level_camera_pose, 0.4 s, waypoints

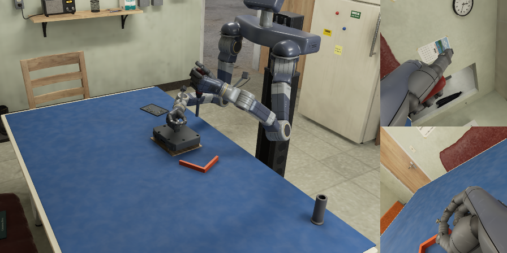R -21 836 1650, 49 21 -85, -86 -6 -51, 0, tips 18 40 106, 19 52 108, 6 45 65, -10 43 58, -22 41 52. L 28 506 1512, -59 -41 70, 72 13 68, 0, tips 68 -94 79, 22 -49 91, 5 -38 82, -11 -33 70, -27 -41 74. Base. Camera 1728, 1 45 89, 100 -2 0
R495709663549521415414494449000t500500500i500500500m500500500r500500500l500500500 L507626628441459570572513568000t500500500i500500500m500500500r500500500l500500500 B500500500

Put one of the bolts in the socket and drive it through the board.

R500706645552505414414504449000t504520486i505480483m500500499l500500499 L500622636449456574578512561000t496499501i500502495m500499494r499499496l500500497
